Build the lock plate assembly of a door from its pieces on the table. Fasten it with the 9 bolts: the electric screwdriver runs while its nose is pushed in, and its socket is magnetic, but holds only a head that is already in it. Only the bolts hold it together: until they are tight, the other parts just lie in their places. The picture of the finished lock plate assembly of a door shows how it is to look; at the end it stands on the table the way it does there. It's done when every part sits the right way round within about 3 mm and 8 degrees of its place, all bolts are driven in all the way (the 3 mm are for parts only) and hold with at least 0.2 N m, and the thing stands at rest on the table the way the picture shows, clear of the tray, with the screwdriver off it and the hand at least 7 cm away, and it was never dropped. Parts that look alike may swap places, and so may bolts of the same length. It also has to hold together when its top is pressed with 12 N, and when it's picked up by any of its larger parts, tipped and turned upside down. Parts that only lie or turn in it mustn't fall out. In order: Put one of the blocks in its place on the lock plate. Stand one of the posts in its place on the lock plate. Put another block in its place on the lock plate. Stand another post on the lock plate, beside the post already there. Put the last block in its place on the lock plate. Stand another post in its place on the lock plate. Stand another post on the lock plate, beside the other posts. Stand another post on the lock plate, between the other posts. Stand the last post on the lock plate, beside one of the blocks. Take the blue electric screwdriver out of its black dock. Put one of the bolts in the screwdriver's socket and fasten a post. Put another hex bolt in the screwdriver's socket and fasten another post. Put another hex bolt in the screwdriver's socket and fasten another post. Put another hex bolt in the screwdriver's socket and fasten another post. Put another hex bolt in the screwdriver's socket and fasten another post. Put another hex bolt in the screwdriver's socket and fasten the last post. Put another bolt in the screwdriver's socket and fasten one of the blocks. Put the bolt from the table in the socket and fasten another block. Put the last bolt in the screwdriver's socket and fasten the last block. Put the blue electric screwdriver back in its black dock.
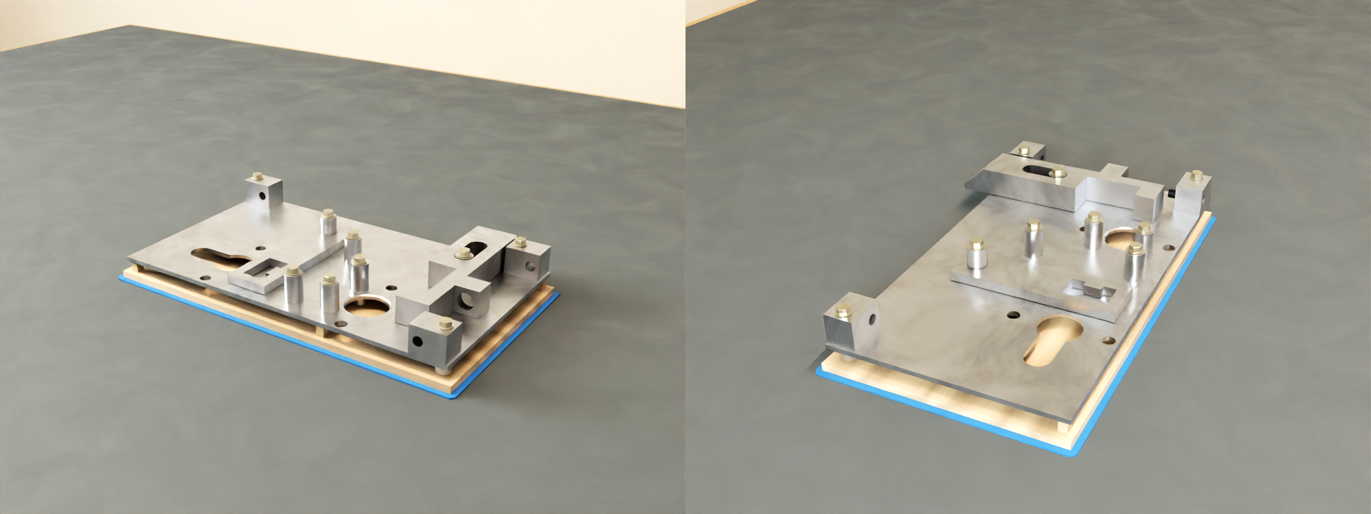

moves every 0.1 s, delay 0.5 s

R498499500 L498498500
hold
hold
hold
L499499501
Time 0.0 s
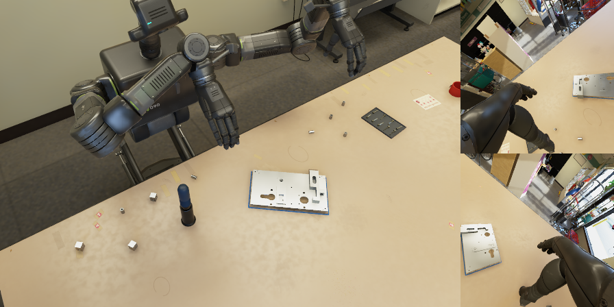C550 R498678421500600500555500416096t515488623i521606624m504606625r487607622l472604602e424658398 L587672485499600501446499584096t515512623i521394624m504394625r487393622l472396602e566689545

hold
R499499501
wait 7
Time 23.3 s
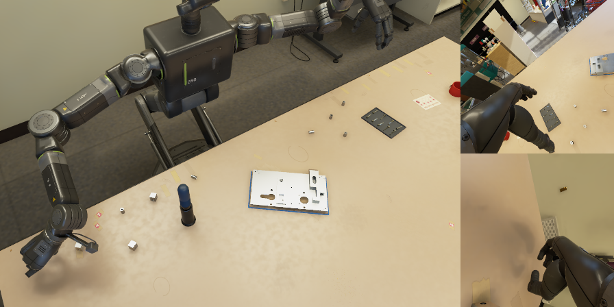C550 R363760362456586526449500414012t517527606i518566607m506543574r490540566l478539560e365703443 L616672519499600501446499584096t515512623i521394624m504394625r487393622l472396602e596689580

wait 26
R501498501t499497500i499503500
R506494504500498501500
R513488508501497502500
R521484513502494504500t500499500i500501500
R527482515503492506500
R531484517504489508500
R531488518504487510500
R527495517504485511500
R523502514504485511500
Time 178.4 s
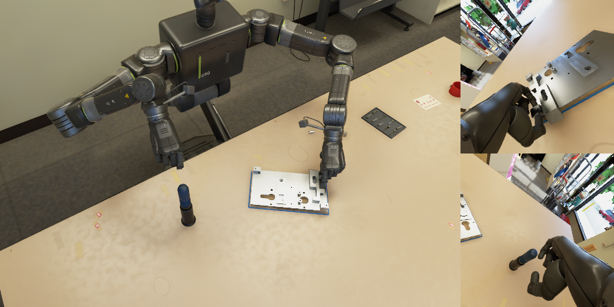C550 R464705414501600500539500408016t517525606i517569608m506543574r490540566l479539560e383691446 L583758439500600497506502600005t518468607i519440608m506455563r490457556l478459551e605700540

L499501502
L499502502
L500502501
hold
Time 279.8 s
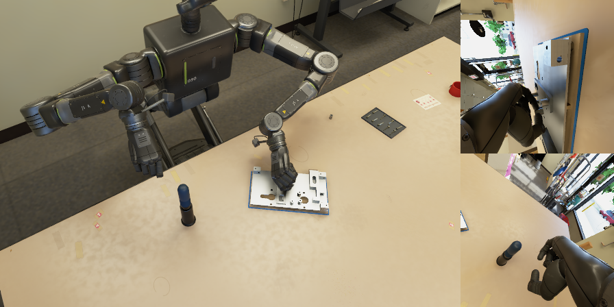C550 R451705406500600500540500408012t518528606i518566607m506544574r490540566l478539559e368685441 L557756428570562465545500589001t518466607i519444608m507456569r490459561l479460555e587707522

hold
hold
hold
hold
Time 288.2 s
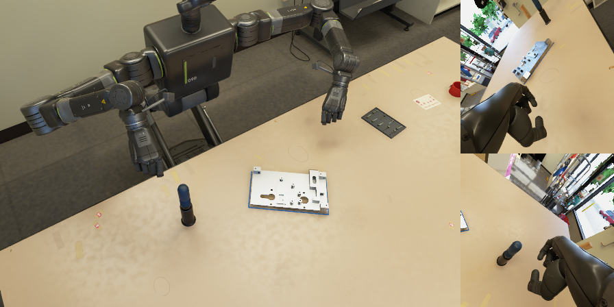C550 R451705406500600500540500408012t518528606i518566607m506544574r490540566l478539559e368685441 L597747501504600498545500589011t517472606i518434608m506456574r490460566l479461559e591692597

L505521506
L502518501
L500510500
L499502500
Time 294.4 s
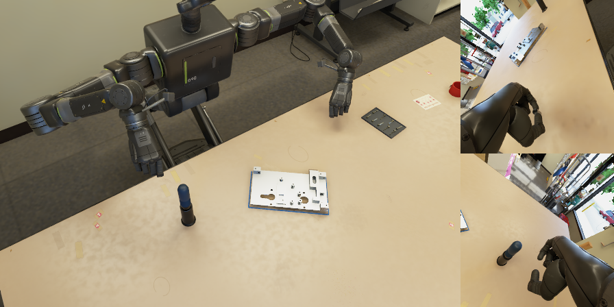C550 R451705406500600500540500408012t518528606i518566607m506544574r490540566l478539559e368685441 L606756514513599496539498592001t518466606i518443608m506456568r490459561l479460555e585692607

L502500492494496482500
L502501492495496482500
L502501492495496482500
L502502493495495483500
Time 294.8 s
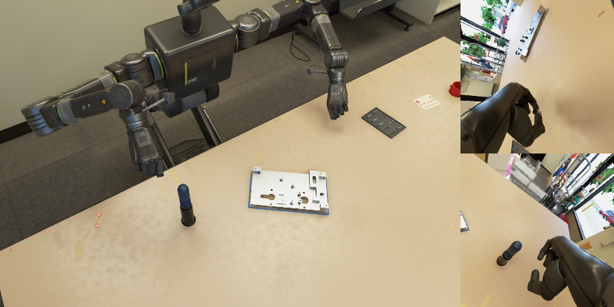C550 R451704406500600500540500408012t518528606i518566607m506544574r490540566l478539559e368686440 L608755511541590488531499595001t518466606i518444608m506456568r490459561l479460555e582691612

L502505493496496484500
L502508494497497487500
L501512497498498492500
L501510500
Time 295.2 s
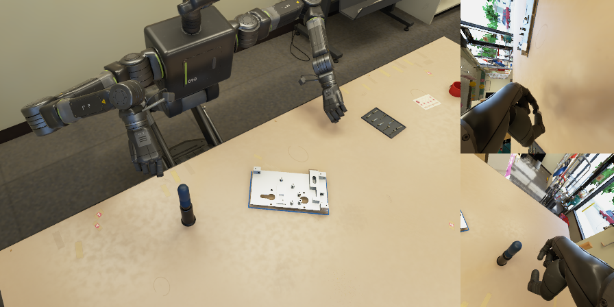C550 R451705406500600500540500408012t518528606i518566607m506544574r490540566l478539559e368686440 L610756508563576485525499597001t518466606i518444608m506456568r490459561l479460555e582692611

L501505500
L500501500500500499500
hold
hold
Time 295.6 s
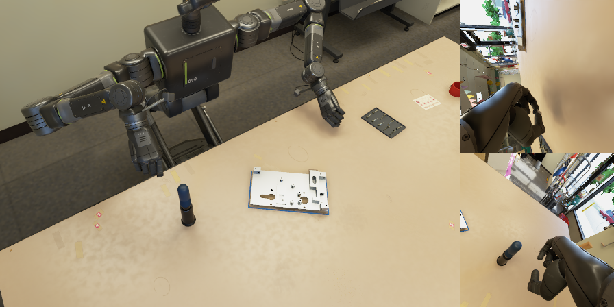C550 R451705406500600500540500408012t518528606i518566607m506544574r490540566l478539559e368686440 L611759505576563485521499598001t518466606i518444608m506456568r490459561l479460555e586694606

hold
hold
L500501500
L500503500
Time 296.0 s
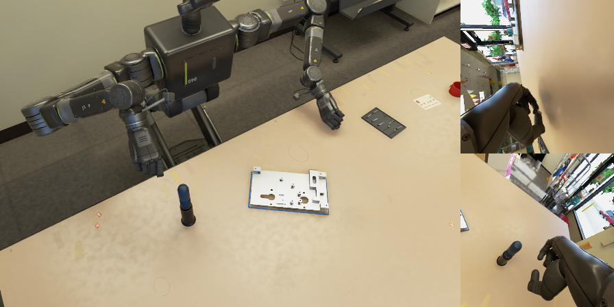C550 R451705406500600500540500408012t518528606i518566607m506544574r490540566l478539559e368686440 L611761505577562485520499598001t518466606i518444608m506456568r490459561l479460555e586694606

L499505500
L499504500t500499500i500502499
Lt500499500i500501500
Lt500501500i500499500
Lt500502500i500498500
Lt500503499i500498499
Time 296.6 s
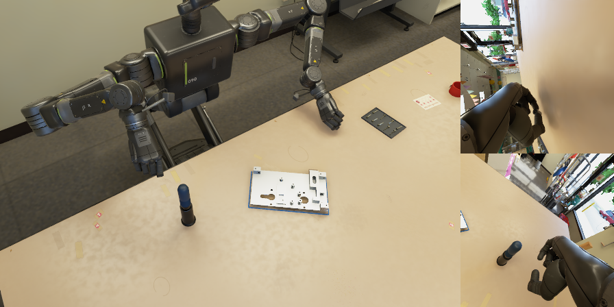C550 R451705406500600500540500408012t518528606i518566607m506544574r490540566l478539559e368686440 L611761505577562485520499598001t518466606i518444608m506456568r490459561l479460555e587694605

Lt500503500i500497500
Lt500505501i499493500m500500502r500500502l500500501
Lt500502500l500500502
Li499496499m500500504r500501503
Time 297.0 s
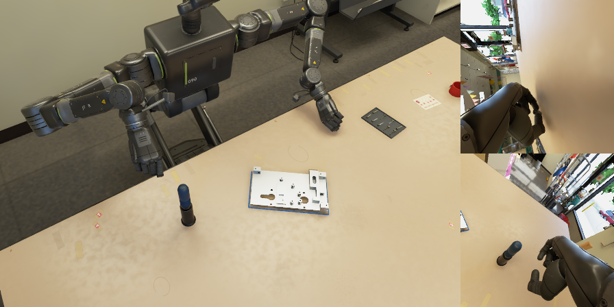C550 R451705406500600500540500408012t518528606i518566607m506544574r490540566l478539559e368686440 L611762505577562485520499598002t518467607i518443609m506456568r490459561l479460555e587695605

Lm500500504r500500502l500500502
Lr500500502
Lm500500502r500500502
Ll500501501
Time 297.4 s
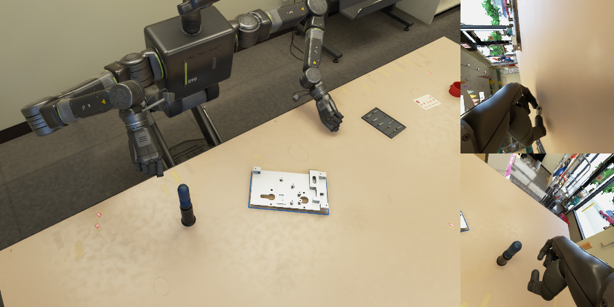C550 R451705406500600500540500408012t518528606i518566607m506544574r490540566l478539559e368686440 L611762505577562485520499598010t517472607i518437609m506456569r490459562l478460556e587695605

hold
hold
Ll501500501
hold
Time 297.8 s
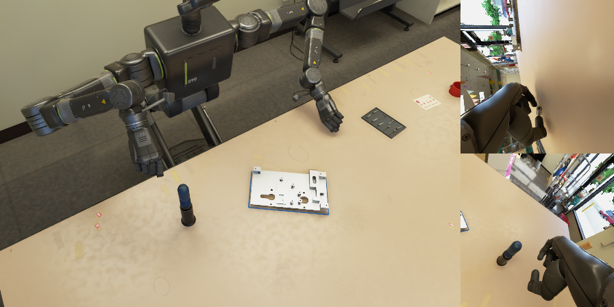C550 R451705406500600500540500408012t518528606i518566607m506544574r490540566l478539559e368686440 L611762505577562485520499598011t518471606i517435608m506457574r490460565l478460558e587695605

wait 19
L500495500t500501500i500499500
L500486500
L500482501500500503500
L500485501502500509500
L501491501503499514500
L502494499503499517500
L502495500504499519500
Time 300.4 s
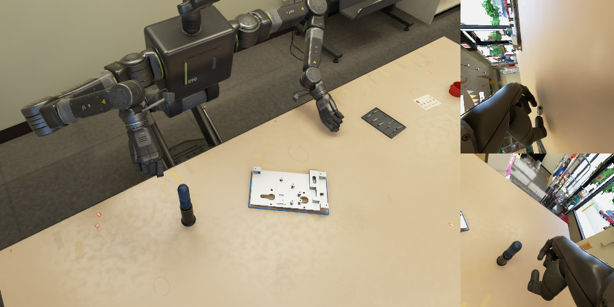C550 R451705406500600500540500408012t518528606i518566607m506544574r490540566l478539559e368686440 L611760505577562485520499598012t518472606i517434608m506457574r490460566l479461560e586694606

L501496500504499520500
L500497500503499520500
L499498500503499519500
L499498500504499519500
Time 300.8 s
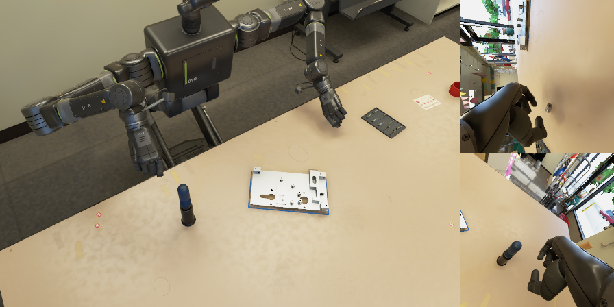C550 R451705406500600500540500408012t518528606i518566607m506544574r490540566l478539559e368686440 L611756506568573487520499598012t518472606i517434608m506457574r490460566l479461560e585693608

L500499500504499520500
L500499500503499520500
L500499500503499520500
L500499500503499520500
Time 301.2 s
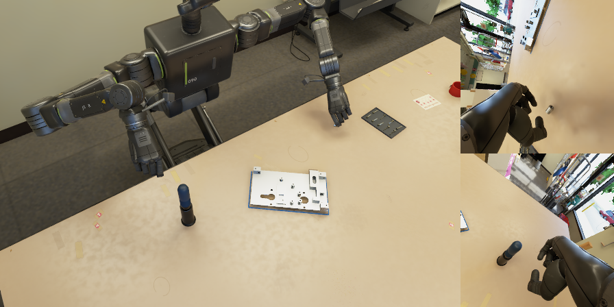C550 R451705406500600500540500408012t518528606i518566607m506544574r490540566l478539559e368686440 L611756506542590493518499598012t518472606i517434608m506457574r490460566l479461560e585693607

L500499500503499520500
L500500500503499519500
L500500499503499519500
L500501500503499519500
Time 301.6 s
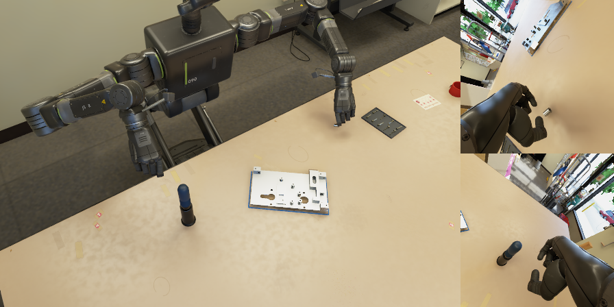C550 R451705406500600500540500408012t518528606i518566607m506544574r490540566l478539559e368686440 L610756506515599498517499598012t518472606i517434608m506457574r490460566l479461560e588693603

L500502500503499519500
L500504501503500519500
L500505500503500518500
L500508500503499515500
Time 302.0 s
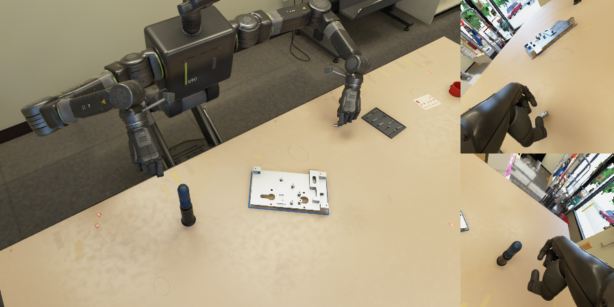C550 R451705406500600500540500408012t518528606i518566607m506544574r490540566l478539559e368686440 L609756506490599502516500599012t518472606i517434608m506457574r490460566l479461560e590694598

L500512500502499509500e504503487
L499512501501500504500
hold
L499501501500500500500
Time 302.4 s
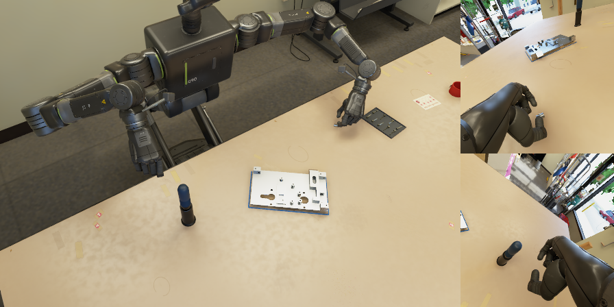C550 R451705406500600500540500408012t518528606i518566607m506544574r490540566l478539559e368686440 L609757506463593506516500599012t518472606i517434608m506457574r490460566l479461560e593696591

hold
hold
hold
hold
